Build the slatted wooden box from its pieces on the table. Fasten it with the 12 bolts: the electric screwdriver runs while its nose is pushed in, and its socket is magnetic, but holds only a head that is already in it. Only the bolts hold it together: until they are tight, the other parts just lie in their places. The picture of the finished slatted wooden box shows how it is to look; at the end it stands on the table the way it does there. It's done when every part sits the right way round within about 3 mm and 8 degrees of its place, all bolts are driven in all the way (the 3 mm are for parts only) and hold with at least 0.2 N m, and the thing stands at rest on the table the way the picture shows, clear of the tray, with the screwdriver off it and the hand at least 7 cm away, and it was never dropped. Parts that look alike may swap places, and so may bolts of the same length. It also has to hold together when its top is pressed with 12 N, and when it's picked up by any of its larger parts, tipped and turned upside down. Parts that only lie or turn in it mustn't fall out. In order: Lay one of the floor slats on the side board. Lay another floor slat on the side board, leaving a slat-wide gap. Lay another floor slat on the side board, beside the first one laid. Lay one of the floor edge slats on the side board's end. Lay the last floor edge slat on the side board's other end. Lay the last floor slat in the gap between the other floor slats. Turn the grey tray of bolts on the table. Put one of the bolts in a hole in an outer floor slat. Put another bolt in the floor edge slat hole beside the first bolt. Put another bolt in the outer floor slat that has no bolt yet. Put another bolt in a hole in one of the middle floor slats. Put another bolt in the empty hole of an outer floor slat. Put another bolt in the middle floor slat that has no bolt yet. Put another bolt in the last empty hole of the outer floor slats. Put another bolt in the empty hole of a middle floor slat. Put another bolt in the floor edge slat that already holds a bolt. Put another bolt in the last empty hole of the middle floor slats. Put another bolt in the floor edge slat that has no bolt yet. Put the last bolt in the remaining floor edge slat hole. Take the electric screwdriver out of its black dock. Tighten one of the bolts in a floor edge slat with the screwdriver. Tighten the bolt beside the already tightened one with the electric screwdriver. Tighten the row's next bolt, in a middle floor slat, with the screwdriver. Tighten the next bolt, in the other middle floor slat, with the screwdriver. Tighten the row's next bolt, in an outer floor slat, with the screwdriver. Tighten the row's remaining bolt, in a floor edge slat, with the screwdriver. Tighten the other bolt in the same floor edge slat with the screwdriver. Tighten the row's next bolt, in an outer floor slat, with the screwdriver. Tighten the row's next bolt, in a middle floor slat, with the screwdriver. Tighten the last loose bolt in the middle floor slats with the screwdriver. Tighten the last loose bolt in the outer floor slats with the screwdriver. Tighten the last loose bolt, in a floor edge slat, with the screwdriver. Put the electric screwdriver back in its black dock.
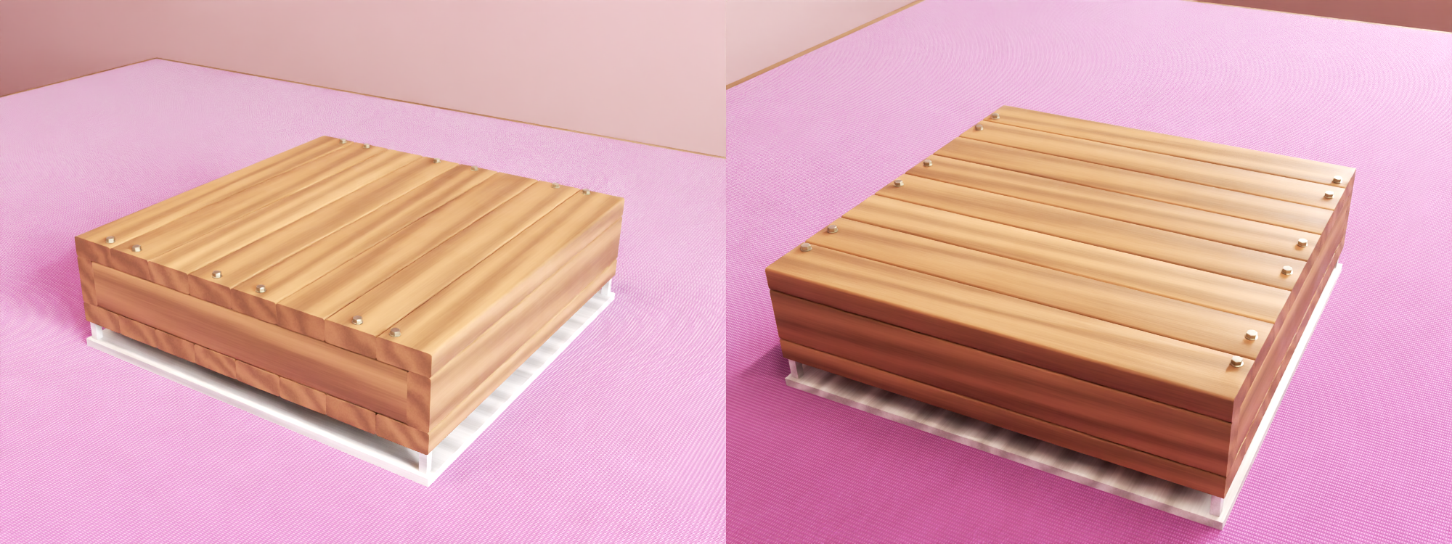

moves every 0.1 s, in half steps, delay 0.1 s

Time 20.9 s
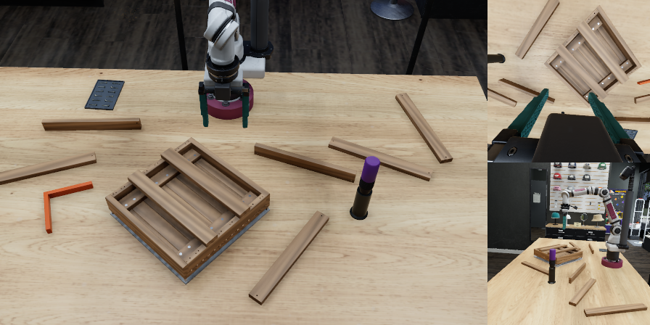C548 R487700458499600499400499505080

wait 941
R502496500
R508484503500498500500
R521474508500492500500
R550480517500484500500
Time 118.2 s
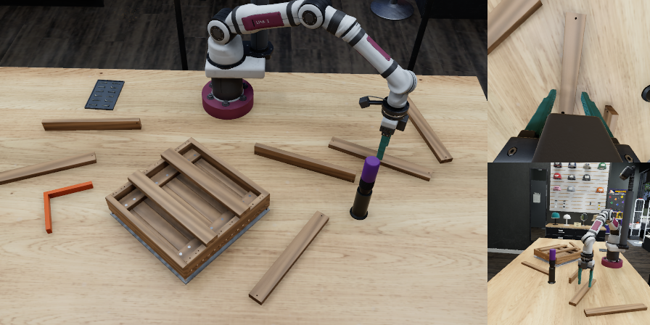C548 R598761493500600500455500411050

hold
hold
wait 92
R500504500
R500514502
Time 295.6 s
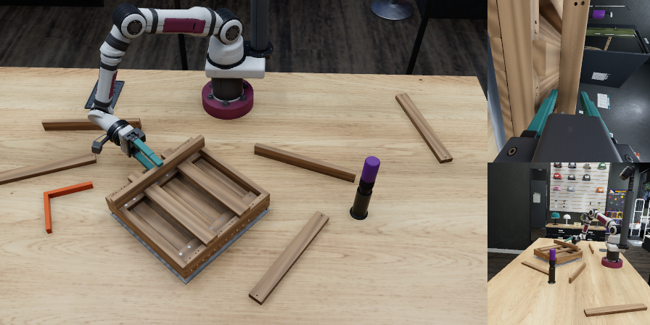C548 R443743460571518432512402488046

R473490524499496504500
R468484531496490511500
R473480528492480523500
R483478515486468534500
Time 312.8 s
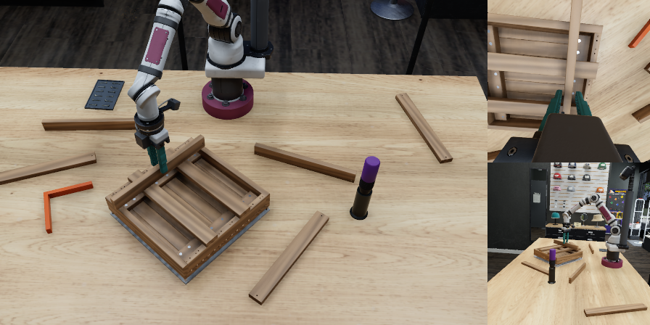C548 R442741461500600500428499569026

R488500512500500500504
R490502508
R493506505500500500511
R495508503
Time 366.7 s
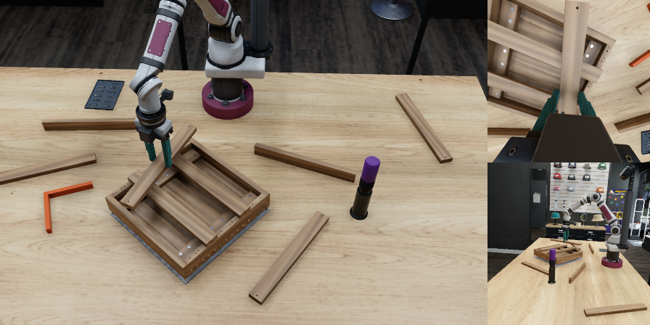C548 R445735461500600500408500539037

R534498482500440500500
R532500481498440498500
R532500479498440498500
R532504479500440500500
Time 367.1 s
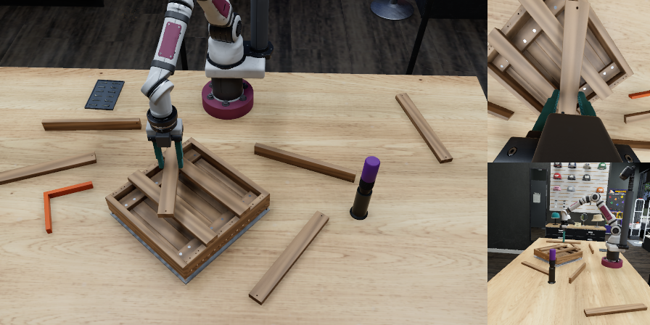C548 R452734457500600500400500494037

R532508481500440500500
R532510481498440498500
R531514483498444498500
R529518485498448500500
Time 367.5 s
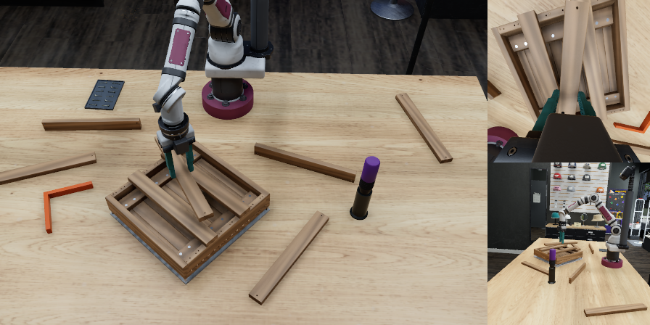C548 R459737453500600500413500451037

R523522486498458500500
R514524490500472500500
R507520495500486500500
hold
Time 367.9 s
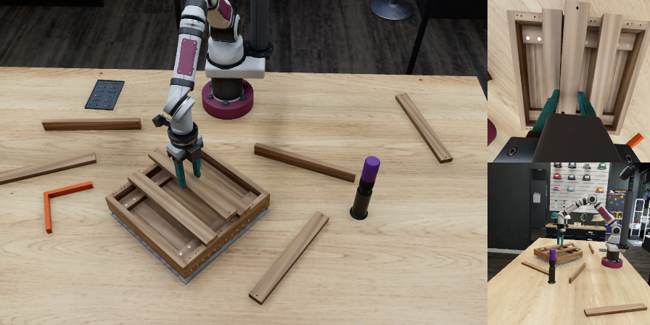C548 R463741450500600500430500429037

hold
R500498500500500500500
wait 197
R500502500
R502508500
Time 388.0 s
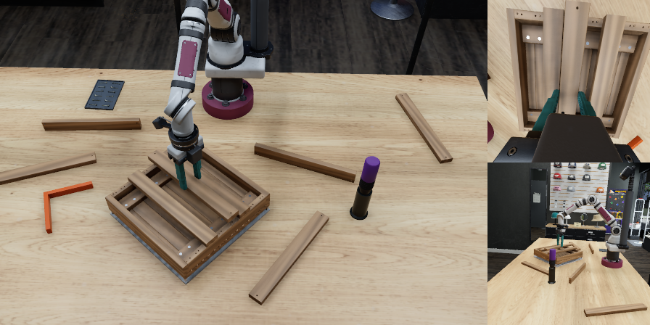C548 R464742450500600500430500428037

R502514500
R502516500
R502512502
R501508504
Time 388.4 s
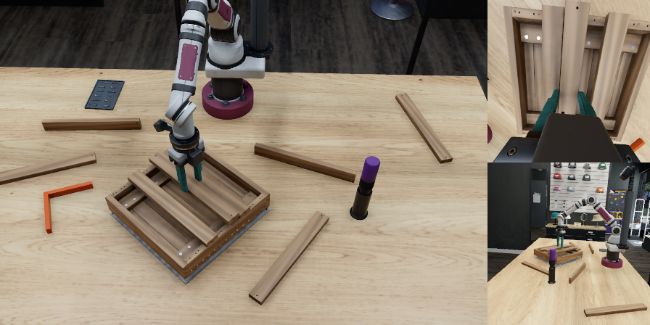C548 R464745450500600500430500428037

R502508502
R502506500
R500506502
R500504502
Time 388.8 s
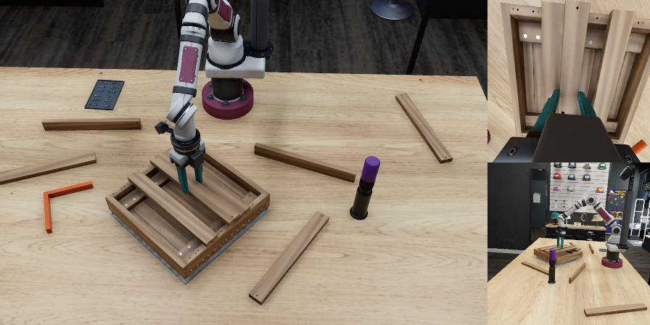C548 R464747451500600500431500428037

hold
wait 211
R502502500500500498514
R502502500500500498506
R500500500
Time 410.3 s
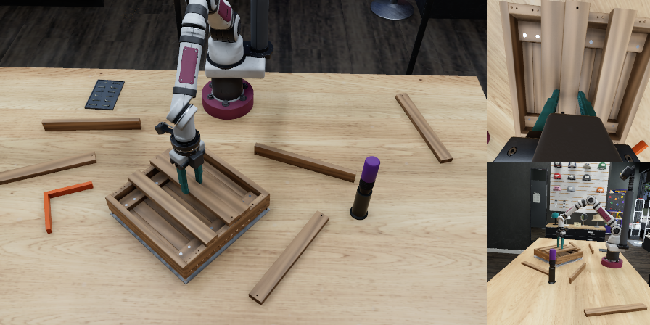C548 R464747451500600499431500428037

hold
hold
hold
hold
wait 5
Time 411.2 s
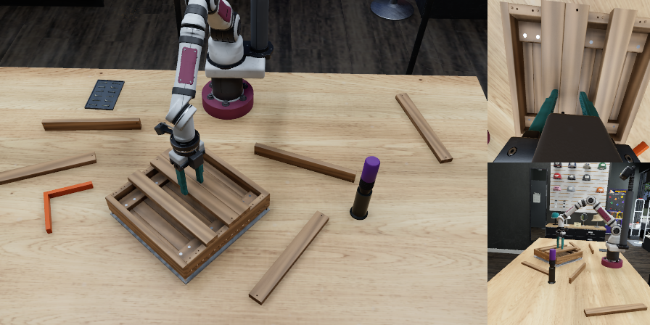C548 R464747451501600500431500428043

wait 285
R502494500
R502478500
R510464492500506502500
R531454475499522504500
R552458460499536506505
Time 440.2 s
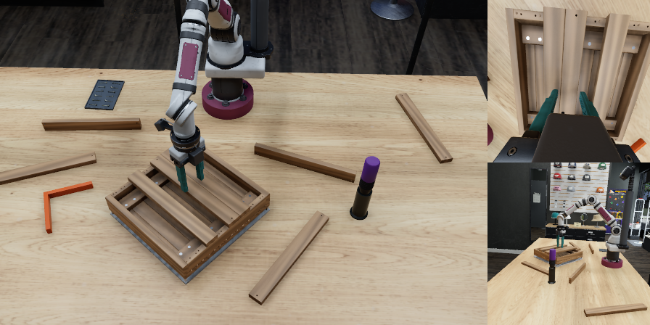C548 R465743450500600499429500429043

R563472452497546506500
R572488450495550505503
R578498449493550505500
R580504449489550504500
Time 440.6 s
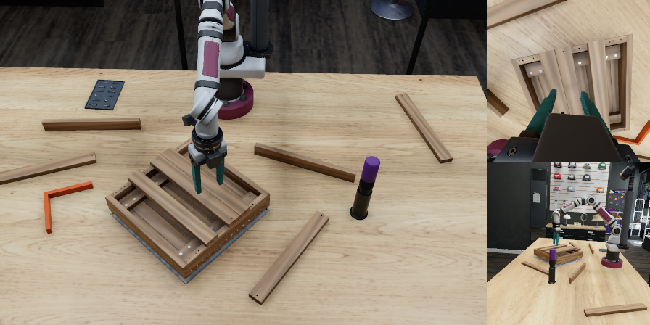C548 R478736440495600498411495455047

R582508451487552504500
R583514454487552502503
R585520458487552502500
R586524460486552500500
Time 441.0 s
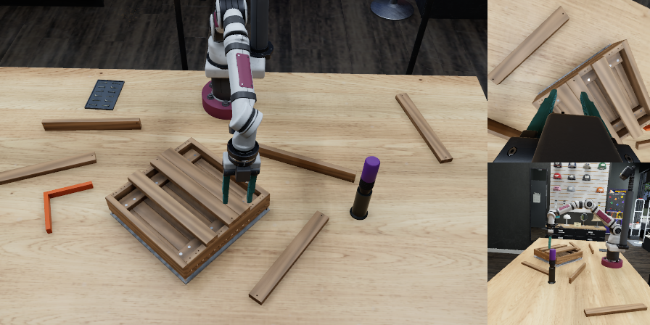C548 R496738430490599494401489493050

R588530461482552499500
R589538465482552497500
R589548469483552495500
R582556472483546495500
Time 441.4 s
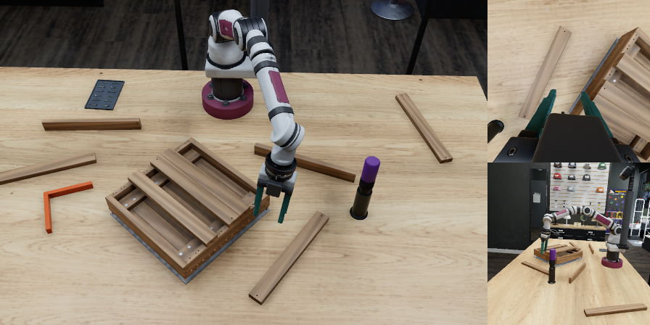C548 R515744422486598488406491533050

R569564478485538495500
R551564485487528494500
R528550491490514496500
R513534496496506497500
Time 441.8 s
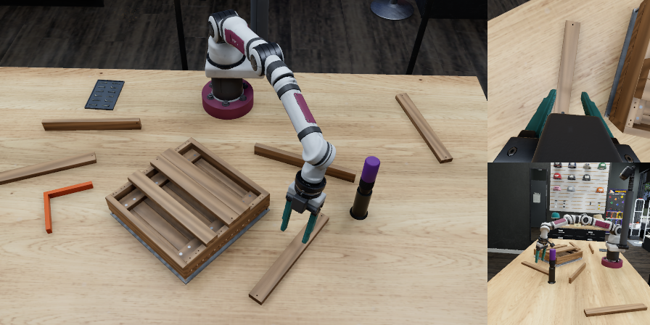C548 R529757417484597482420498559050

hold
R500504498
hold
hold
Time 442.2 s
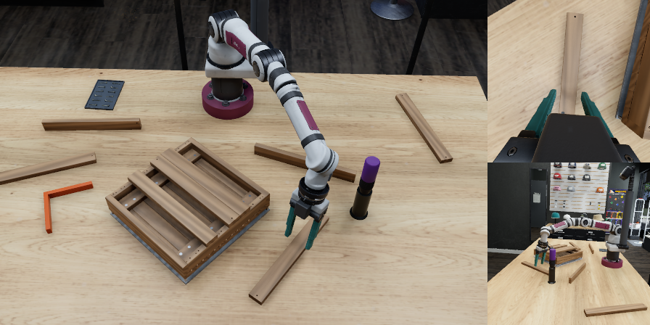C548 R531761417485597481421499562050

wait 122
R500502500
R500510500
R500520500
R500524500
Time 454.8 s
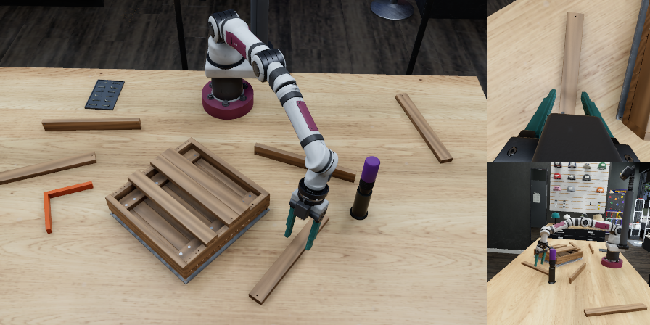C548 R531762417485597481421500562050

R500522500
R500516500
R500512500
R500508500
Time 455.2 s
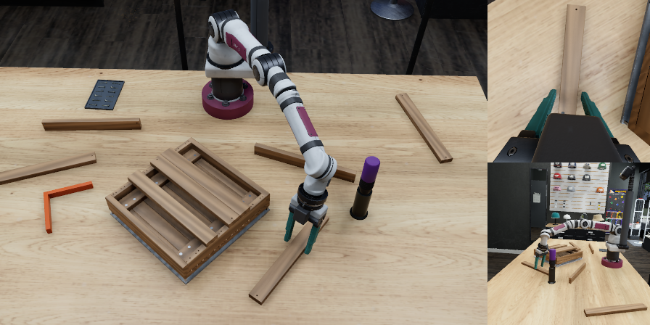C548 R531766417485597481421500562050

hold
hold
R500500500500500500460
R500500500500500500460
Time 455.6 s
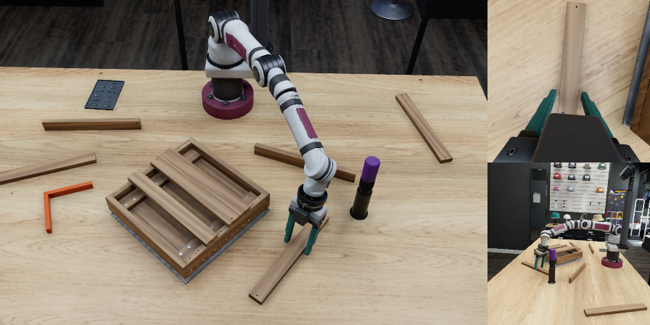C548 R531767417485597481421500562050

R500500500500500500460
R500500500500500500490
R500500500500498500490
R500500500500498500490
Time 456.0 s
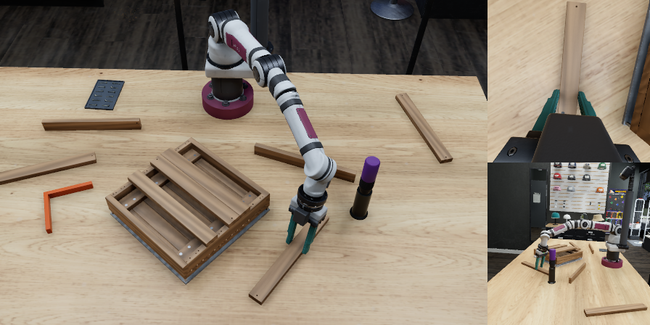C548 R531767417485597481421500562037

hold
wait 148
R500494498
R500478500
R495458503501502504500
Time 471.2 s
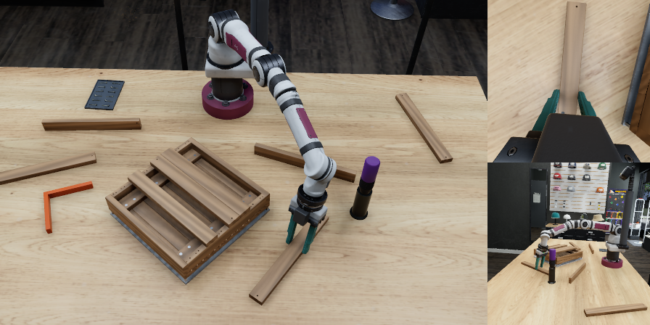C548 R531767417485597481421500561037

R483436515504502511500
R469420527508504522500
R455414539513506531500
R445414547515508539500
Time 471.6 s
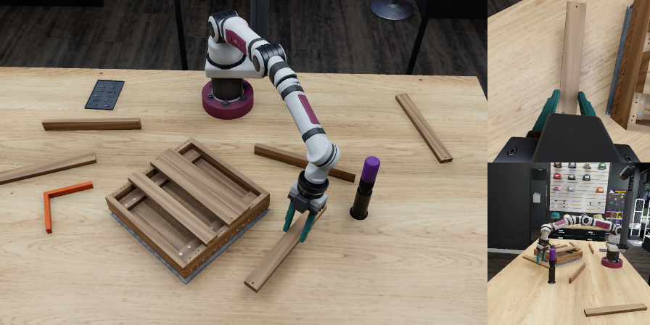C548 R527754420477596484422492562037

R440414550515512543500
R438414552512516545500
R440414554508520544500
R439414558506522546500
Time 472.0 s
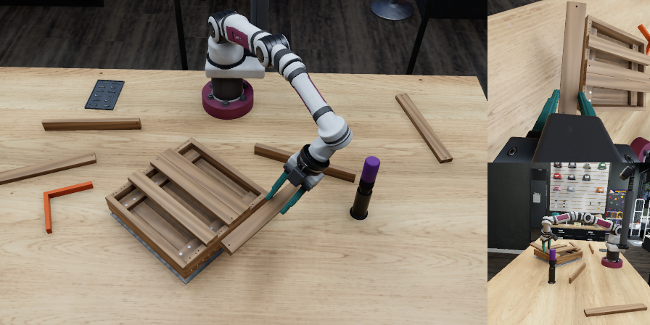C548 R515736429450586495433465566037

R441416561502526547500
R445424561498530546500
R449440560492530543500
R458462552489526537500
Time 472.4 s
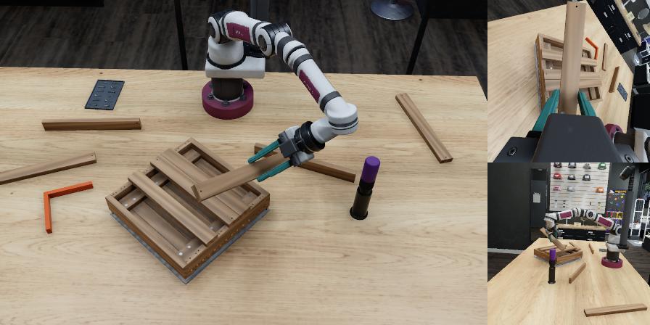C548 R502718441425566507461448576037

R474492534494518523500
R487512518498510512500
R495512507
hold
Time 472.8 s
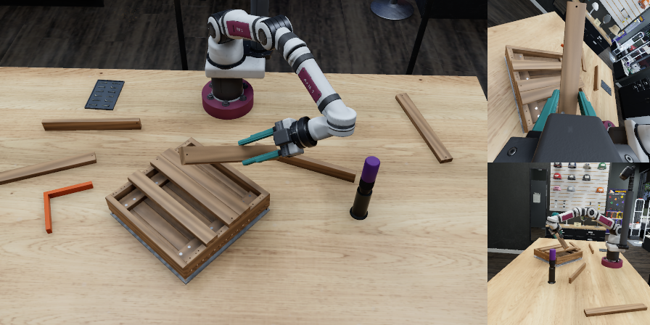C548 R496715449416552515481447583037

hold
hold
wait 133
R498494502502498498500
R493482505509496495500
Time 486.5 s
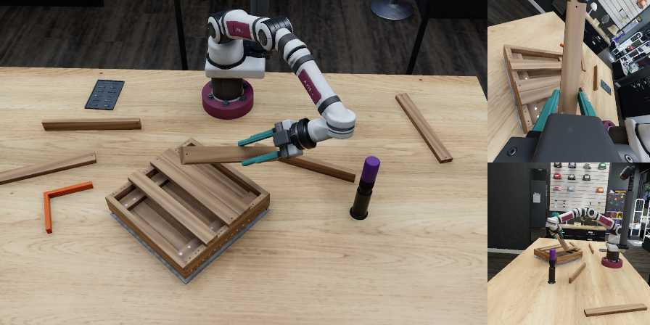C548 R496715449416552515482447583037

R486474510520494489500
R479476517534488482500
R472482521543484473500
R468486521546480468500
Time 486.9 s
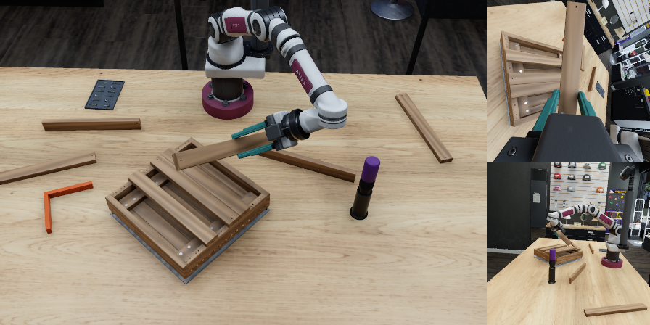C548 R493711452421558519469435569037

R466488518545478465500
R465492514543476463500
R461496511539474460500
R460498509536472458500
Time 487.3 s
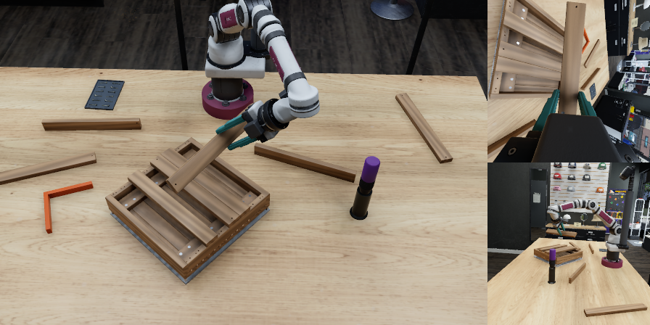C548 R485709456435570528440429537037

R461500503530470457500
R458502499524468454500
R454508496520466453500
R455512492515464452500
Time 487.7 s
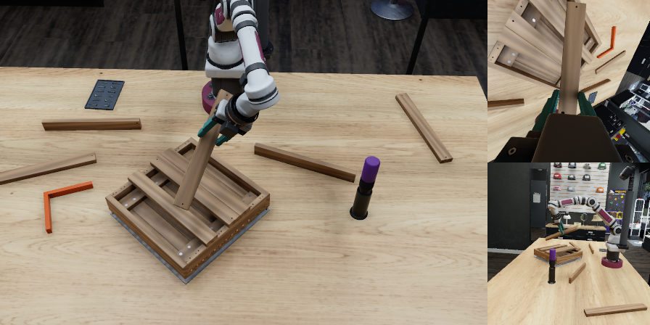C548 R476709456455583532413451506037

R451516487508464453500
R449522481502462452500
R448528475494460452500
R446534472488460455500
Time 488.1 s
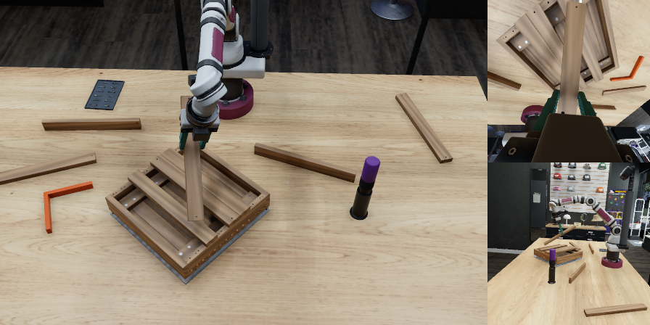C548 R465714453480594528404486477037

R443540468481460460500
R440546459472460463500
R439552453465462467500
R438560446460464475500
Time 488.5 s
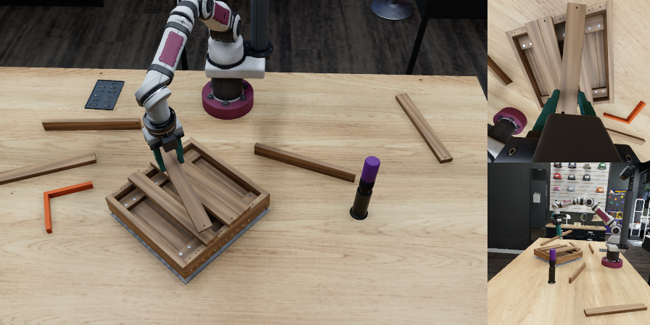C548 R453723446505599510415509449037

R442564447460468485500
R449568454465476492500
R465560467474484497500
R483544483484492499500
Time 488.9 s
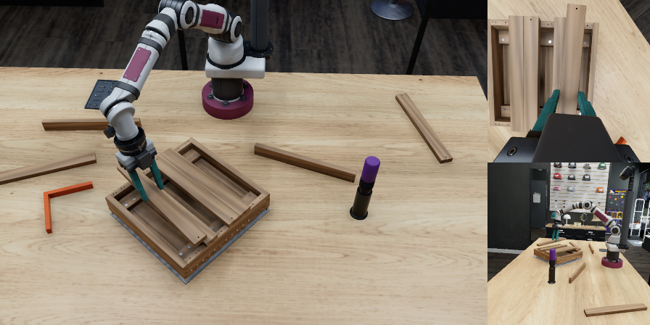C548 R441738436517598487429503430037

R493528493
hold
hold
R502500500
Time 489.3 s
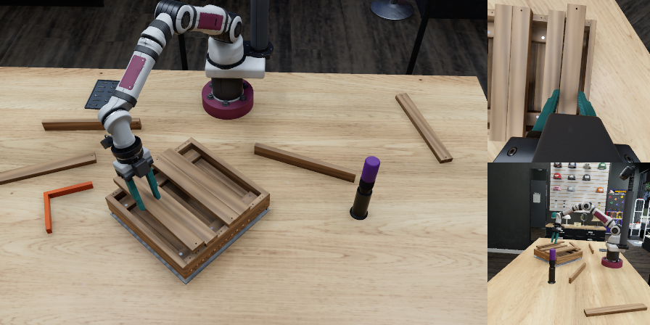C548 R439742434517597483430499428037

hold
hold
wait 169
R500506500498500498500
R500512500497498495500
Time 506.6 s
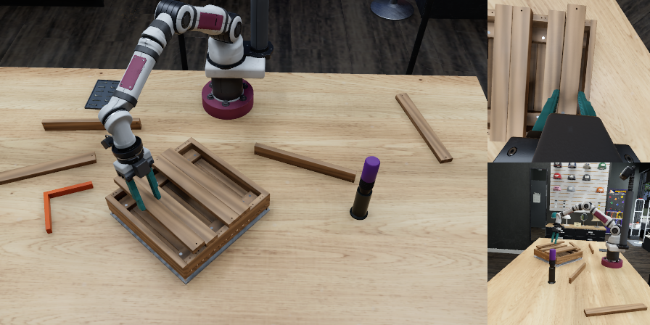C548 R440743434517597483430500428037

R500514500496498497500
R500514500
R502510502
R502508502
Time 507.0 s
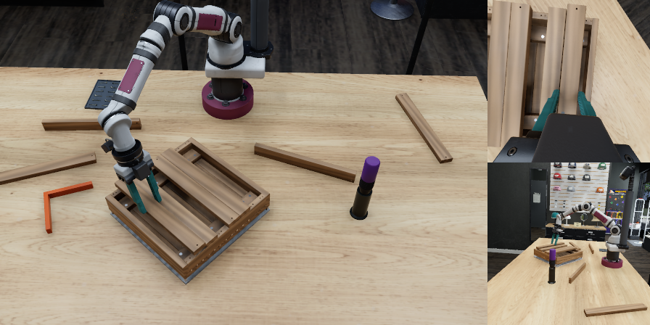C548 R440746434519596481431499428037

R502504502
hold
hold
hold
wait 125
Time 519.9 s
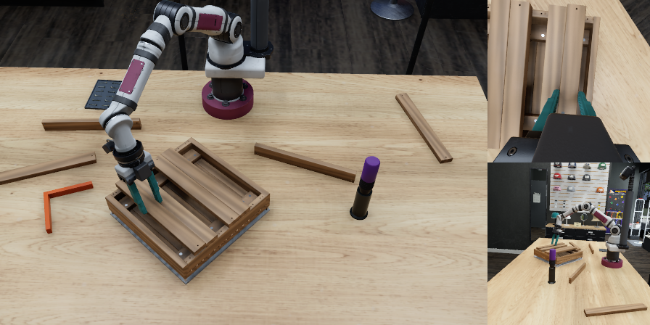C548 R440747434519596481431499428037

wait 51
R500500500500500498514
R500500500500500498506
R500500500500500500500
hold
hold
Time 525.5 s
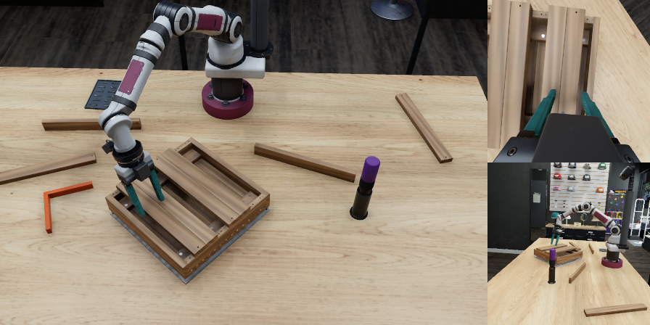C548 R440747434519596481431500428051

hold
hold
hold
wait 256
R500496500
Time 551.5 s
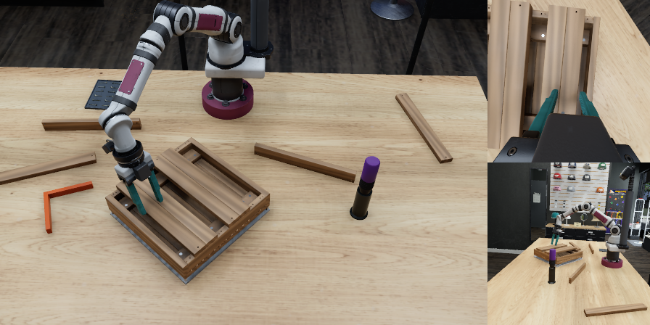C548 R440747434519596481431500428043

R500482500
R493468505500506500500
R473456518504520501500
R452456532508534499500
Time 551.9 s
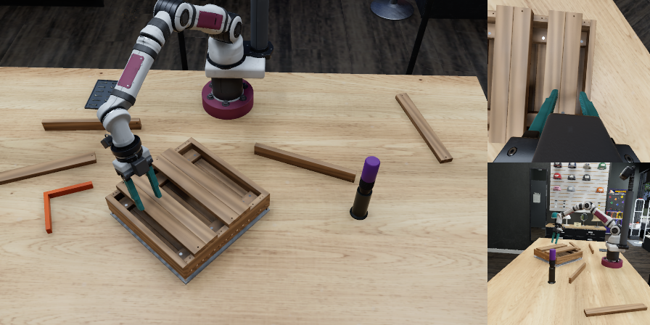C548 R439742435518596481428500431043

R434468543508546499500
R422484551510554500505
R418496553510558500500
R416500552510560500504
